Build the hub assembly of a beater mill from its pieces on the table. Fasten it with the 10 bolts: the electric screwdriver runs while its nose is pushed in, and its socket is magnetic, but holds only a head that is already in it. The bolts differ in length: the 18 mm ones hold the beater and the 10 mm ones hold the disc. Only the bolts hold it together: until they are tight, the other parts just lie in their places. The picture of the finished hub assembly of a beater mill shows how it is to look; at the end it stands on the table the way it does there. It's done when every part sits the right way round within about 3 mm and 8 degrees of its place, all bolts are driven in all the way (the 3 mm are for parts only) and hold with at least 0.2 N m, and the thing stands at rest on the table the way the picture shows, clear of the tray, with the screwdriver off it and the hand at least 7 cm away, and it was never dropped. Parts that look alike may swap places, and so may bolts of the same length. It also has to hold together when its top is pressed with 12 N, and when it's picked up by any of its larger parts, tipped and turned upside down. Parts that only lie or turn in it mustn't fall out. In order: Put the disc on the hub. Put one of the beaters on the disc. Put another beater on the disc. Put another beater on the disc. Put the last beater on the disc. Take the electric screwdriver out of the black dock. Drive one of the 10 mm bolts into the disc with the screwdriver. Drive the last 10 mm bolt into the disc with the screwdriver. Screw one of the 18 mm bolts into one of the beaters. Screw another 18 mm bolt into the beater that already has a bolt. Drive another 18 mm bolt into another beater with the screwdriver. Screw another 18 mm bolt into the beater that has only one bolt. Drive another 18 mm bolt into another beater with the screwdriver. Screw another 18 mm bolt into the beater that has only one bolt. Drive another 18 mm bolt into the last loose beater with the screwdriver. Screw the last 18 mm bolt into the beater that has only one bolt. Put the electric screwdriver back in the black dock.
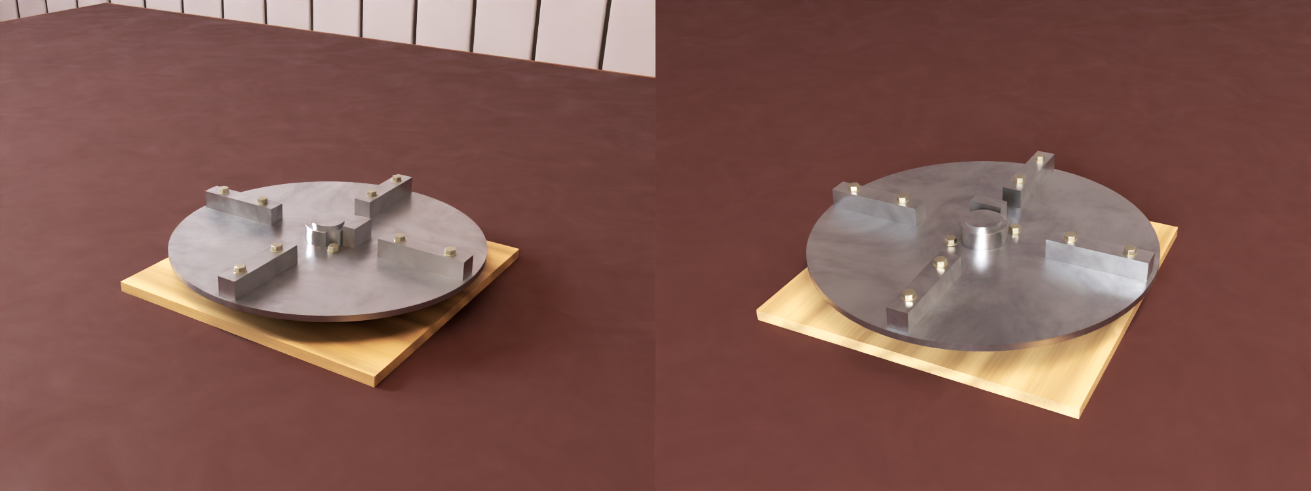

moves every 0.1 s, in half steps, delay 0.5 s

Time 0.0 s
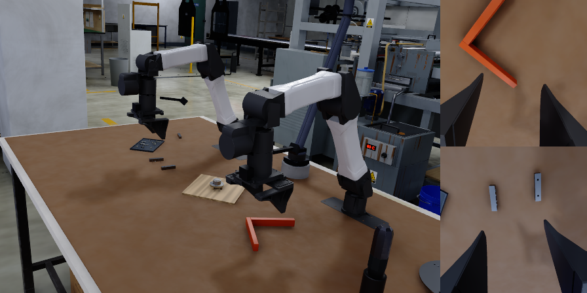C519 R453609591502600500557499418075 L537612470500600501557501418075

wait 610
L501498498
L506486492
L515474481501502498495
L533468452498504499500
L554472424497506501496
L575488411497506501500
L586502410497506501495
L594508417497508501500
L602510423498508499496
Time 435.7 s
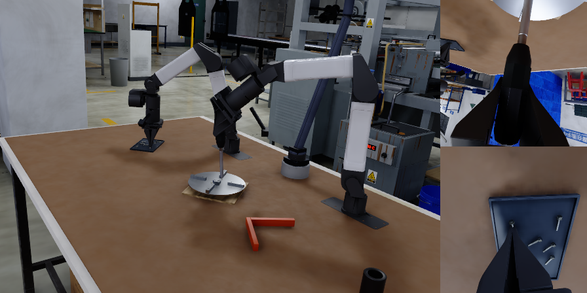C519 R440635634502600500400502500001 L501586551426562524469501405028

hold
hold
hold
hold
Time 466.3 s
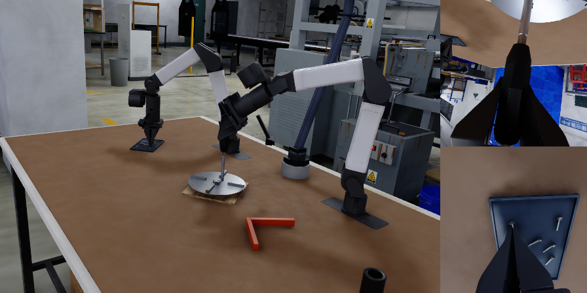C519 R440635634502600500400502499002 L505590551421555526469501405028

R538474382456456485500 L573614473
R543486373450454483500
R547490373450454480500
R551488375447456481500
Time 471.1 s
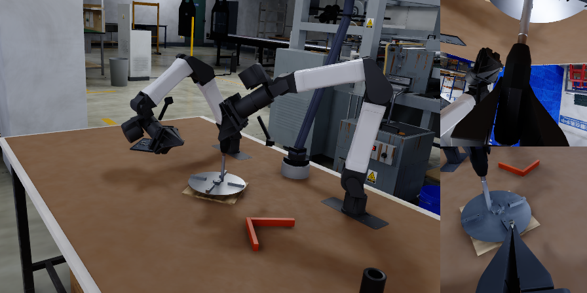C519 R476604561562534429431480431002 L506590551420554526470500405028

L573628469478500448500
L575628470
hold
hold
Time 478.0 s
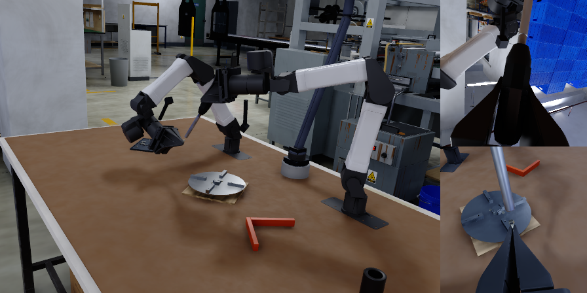C519 R476604561562534429431480431002 L493561557412507547453494412028

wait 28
R506482497
R507476495
R509474496500500500500
R509476496
R507478495499500502500 L495464504503502515500
R507482495500500504500 L496470500503500511500
R507482495 L496474498
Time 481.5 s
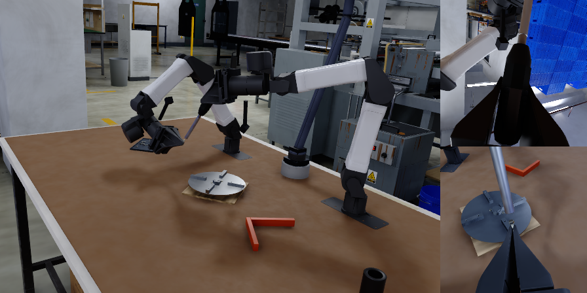C519 R476603560562534429431480431002 L493561557412507547453494412028

hold
R507480495 L497470505
R510480494495500497500 L496466507504502514500
R511480492 L496460507506504514500
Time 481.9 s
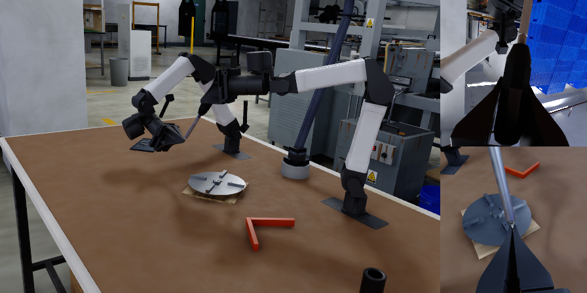C519 R477601560561535429431480430002 L493561557412507547453494412028

R511482492 L498454508505504516500
R511484492 L500452513507504517500
L499452511507504517500
R513484493501500503500 L497456510
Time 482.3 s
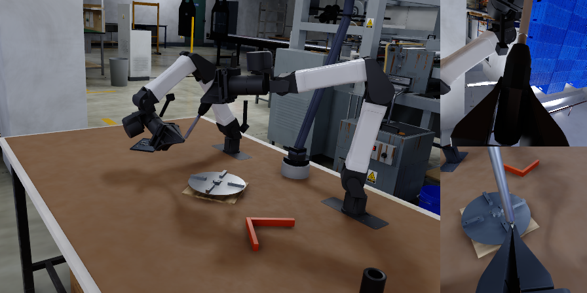C519 R477601560561536429431480430002 L493561557412507547453494412028

R512484495506500510500 L497460510506504514500
R514482496510500515500 L497472510503504511500
R514476496510502515500 L496488507502504505500
R514472494509502509500 L496492507503502504500
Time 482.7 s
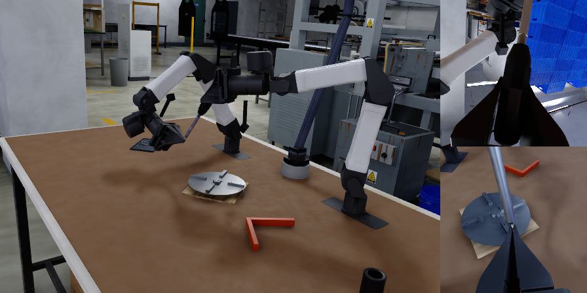C519 R477601559561536429431479431002 L493561557412506547453494412028

hold
hold
R513472493 L496492507
hold
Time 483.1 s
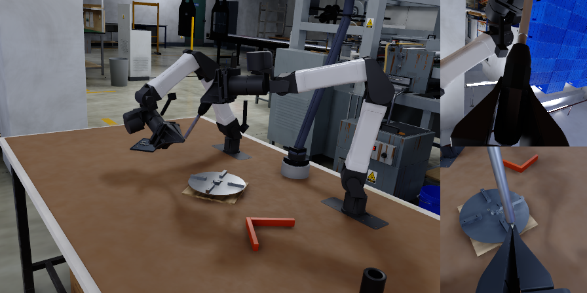C519 R477601559557544431432479430002 L493561557412507546453494412028

hold
hold
hold
hold
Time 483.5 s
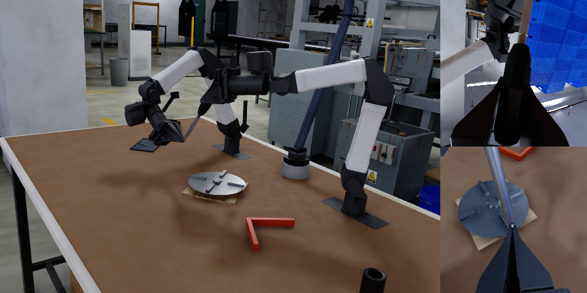C519 R477601560555550433432480430002 L493561557412507546453494412028

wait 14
R515468492491500495500 L497498505502502501500
R519456490488500493500 L495526502499502493500
R523440487483500489500 L495558502496500482500
R529422484477500483500 L497588505493500471500
R533408481474500481500 L500610504492500464500
R534404482473498479500 L501610507492502464500
R532410483475498482500 L500592509494502469500
R517438489482500486500 L497546505497502485500
R506464494490500493500 L492506502500500500500
R503474495491500495500 L493486501502500505500
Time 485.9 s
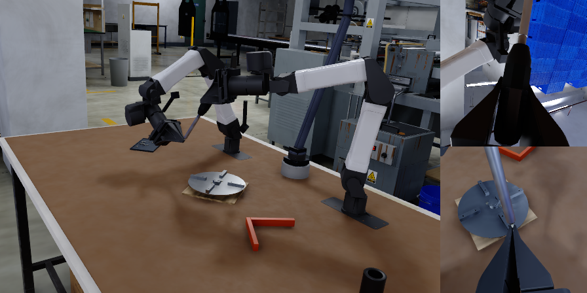C519 R477601559555550433432480430002 L493562557412508546453495412028

R502480496493502496500 L495474502502500510500
R502482496496502495500 L495472504
L495474502
hold
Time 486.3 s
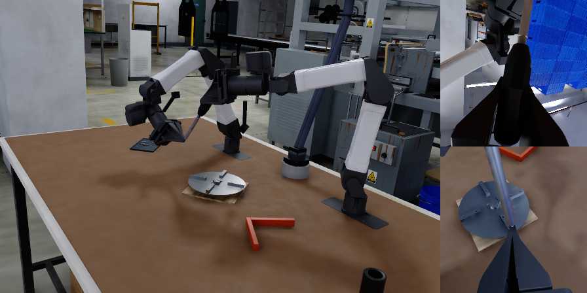C519 R478601559555550433432480429000 L492562557412508547453495412029

hold
hold
hold
hold
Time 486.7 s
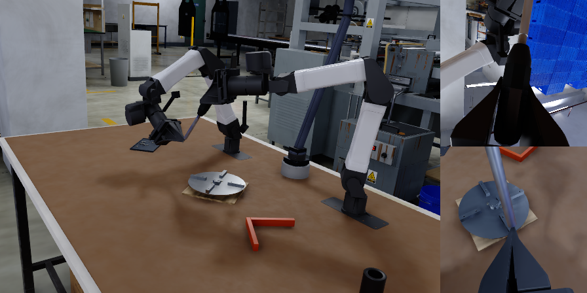C519 R477601559555551433432480429000 L492561557412507546453494412029

hold
hold
hold
hold
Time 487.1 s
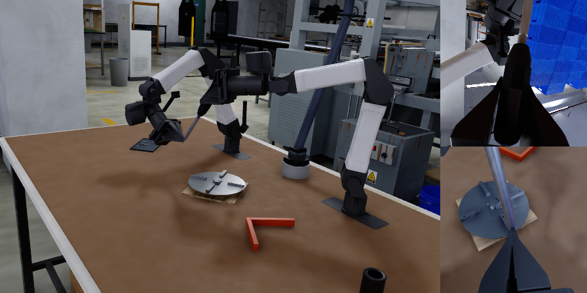C519 R477601559555551433432480429000 L492562557412507546453494412029

hold
hold
hold
hold
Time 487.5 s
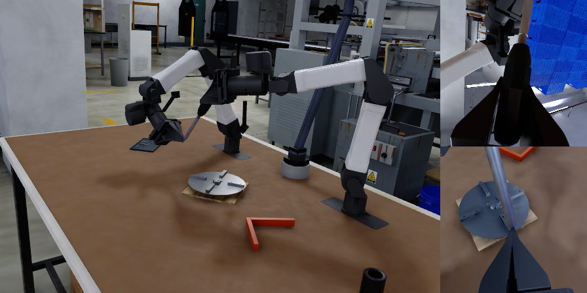C519 R477601559555551433432480429000 L492562557412507546453494412029

R505482496
hold
hold
hold
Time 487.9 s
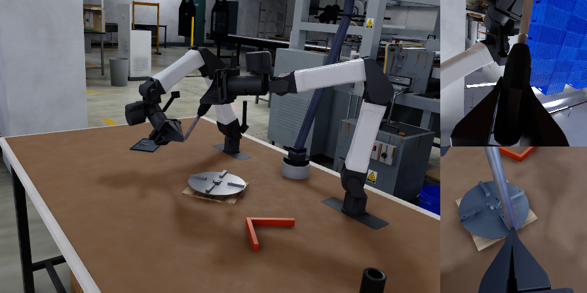C519 R477601559555551433432480429000 L492562557412507546453494412029

hold
hold
hold
hold
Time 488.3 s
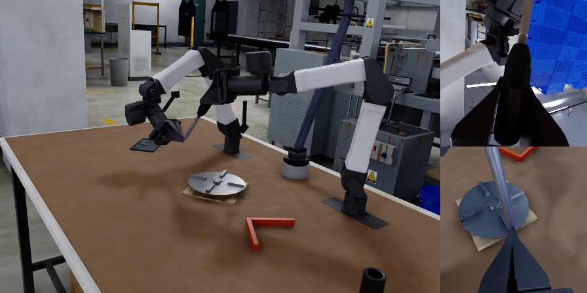C519 R477601559555550433432480429000 L492562557412507546453494412029

hold
hold
hold
hold
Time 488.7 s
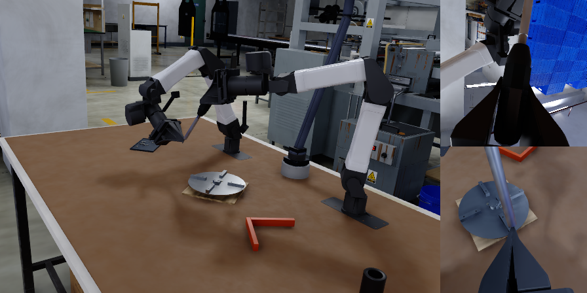C519 R477601559555550433432480429000 L492562557412508546453494412029

R504484497495500497514 L496468503503500511500
R500488500496500498510 L496452503505500516500
R495494504499500502500 L497442501505500521500
R478500516 L496440503
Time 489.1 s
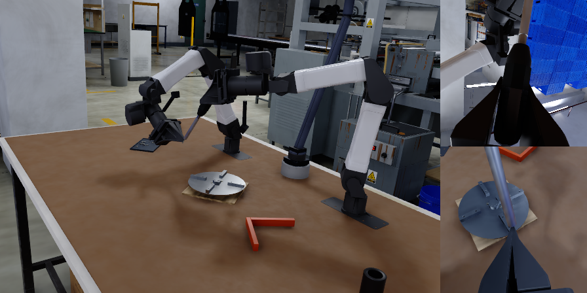C519 R477601559555550433432480429000 L492562557412508546453494412029

R464502529501500503500 L498440504
R459502535
R466502530
R479502518
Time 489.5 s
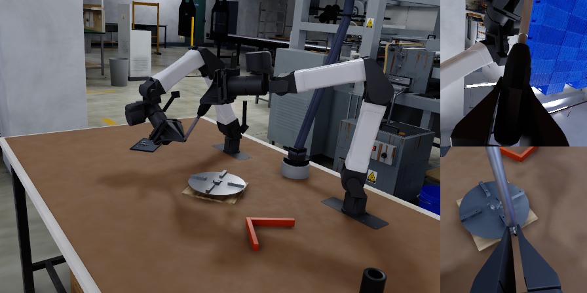C519 R477601560555551433432480429010 L492561556411507546454494412029

hold
hold
hold
hold
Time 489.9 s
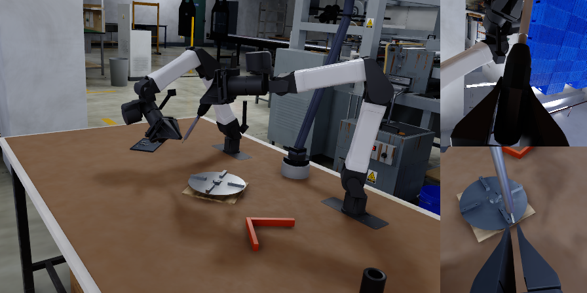C519 R472600564554551433432479430010 L492561557412507546453494412029

hold
hold
hold
hold
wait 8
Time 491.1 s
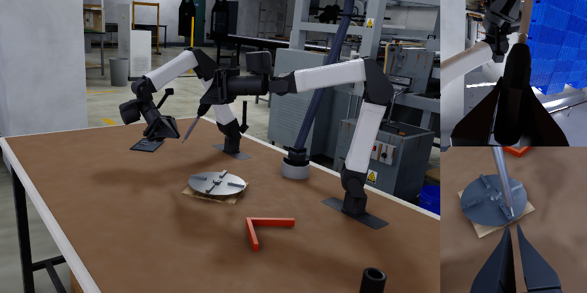C519 R471600565554551433432479429010 L492561557412507546453494412029

hold
hold
hold
hold
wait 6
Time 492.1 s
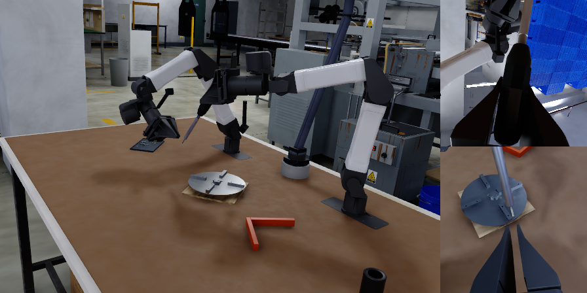C519 R471600565554551433432479429010 L492561557412507546453494412029

hold
hold
hold
hold
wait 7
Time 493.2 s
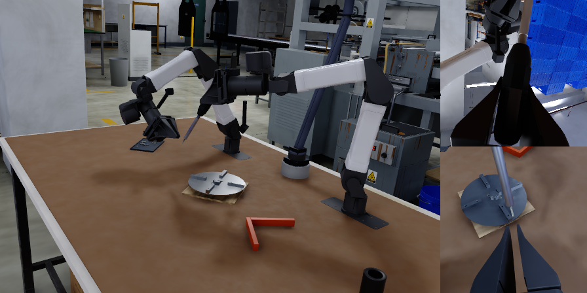C519 R471600565554551433432479429010 L492561557412507546453494412029

hold
hold
hold
hold
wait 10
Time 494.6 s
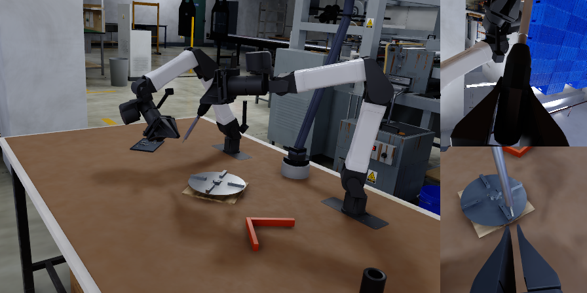C519 R471600565554551433432479429010 L492561557412507546453494412029

hold
hold
hold
hold
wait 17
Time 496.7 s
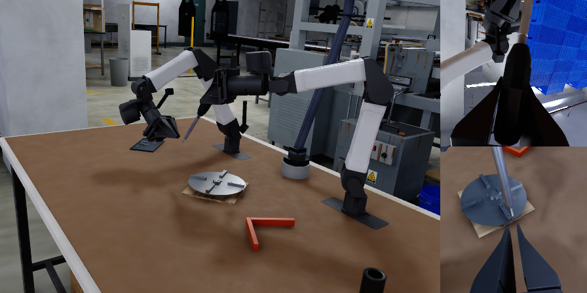C519 R471600565554551433432479430010 L492561557412507546453494412029

hold
hold
hold
hold
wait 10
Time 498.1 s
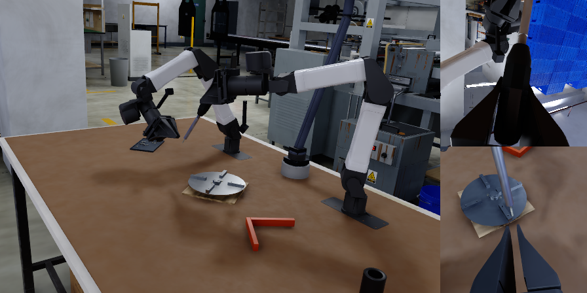C519 R471600565554551433432479430010 L492561557412507546453494412029

hold
hold
hold
hold
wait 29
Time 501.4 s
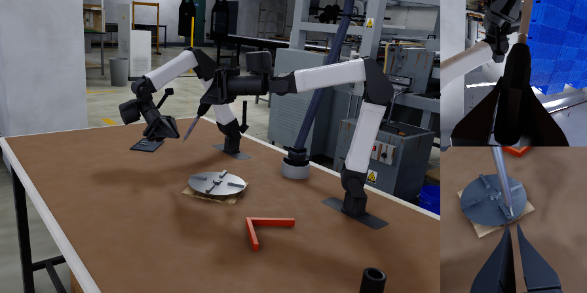C519 R471600565554551433432479430010 L492561557412507546453494412028

hold
hold
hold
hold
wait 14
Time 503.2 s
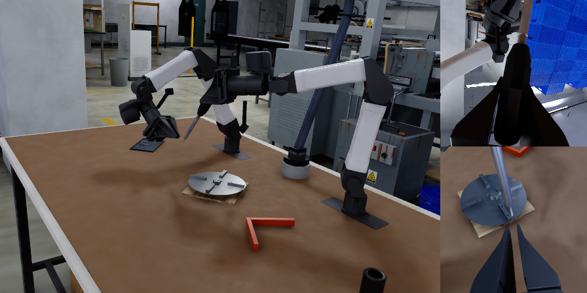C519 R471600565554551433432479430010 L492561557412507546453494412028

hold
hold
hold
hold
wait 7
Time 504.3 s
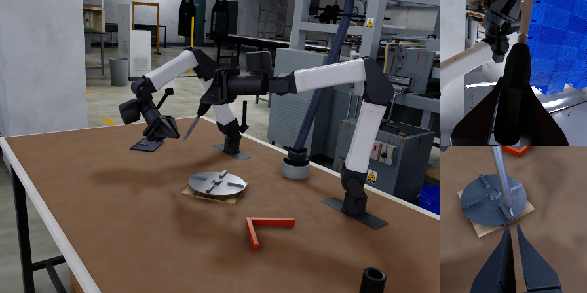C519 R471600565554551433432479430010 L492561557412507546453494412028

hold
hold
hold
hold
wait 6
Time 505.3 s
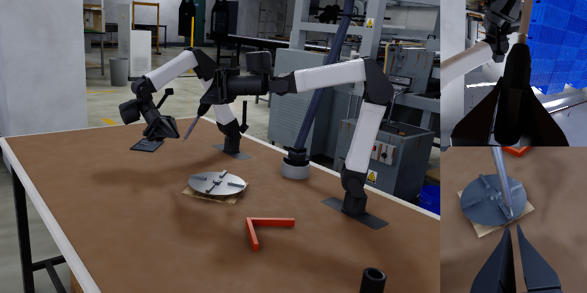C519 R471600565554551433432479430010 L492561557412507546453494412028

R494504506503500499500 L496442500506500519500
R483506516504502500500 L489442492506494510500
R466508530511506501500 L477446483504490497500
R446518550525518504500 L463464471499480477500
R434528569539530503500 L455486458497472460500
R425538585548542503500 L465504447492466448500
R421538594552546505500 L482516440489464444500
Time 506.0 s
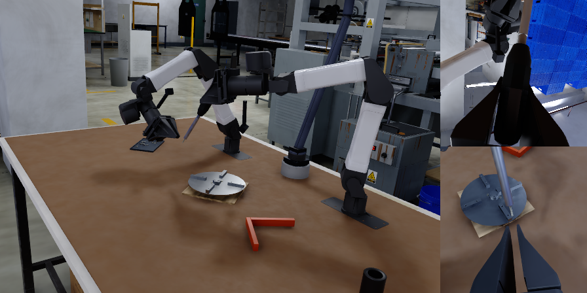C519 R471600565554551433432479430010 L492561556411507546454494412028

R423536602552550505500 L502524437485466447500
R428538605551552502500 L513528437486470454500
R434540607550552500500 L508524450491482475500
R434538610547554500503 L500514466496492495500
